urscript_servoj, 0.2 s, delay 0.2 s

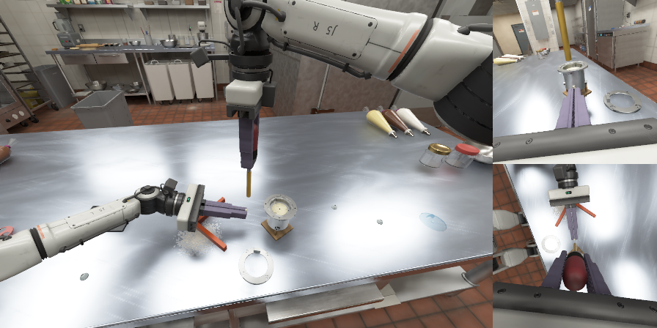R joints 109 6 -87 65 -74 102 -14, 499 -7 260, 0 1 -100, 97 -26 0, 36. L joints 56 40 -78 77 -26 51 -100, 498 12 65, 0 -98 -21, -100 0 0, 2. Torso joints 279. Base. Head 0 37. Camera 157 0 502, 79 0 -61, 0 -100 0
servoj([1.9093, 0.1071, -1.5130, 1.1408, -1.2990, 1.7881, -0.2380]) # right
rq_move(184) # right
servoj([0.9830, 0.6969, -1.3663, 1.3472, -0.4512, 0.8886, -1.7529]) # left
rq_move(252) # left
set_torso([0.279])
set_base([0.000, 0.000, 0.0000])
set_head([0.0000, 0.6525])

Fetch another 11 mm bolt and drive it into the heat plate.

servoj([1.9105, 0.1073, -1.5122, 1.1408, -1.2983, 1.7892, -0.2377]) # right
rq_move(204) # right
servoj([0.9815, 0.6877, -1.3671, 1.3468, -0.4554, 0.8796, -1.7517]) # left
rq_move(255) # left
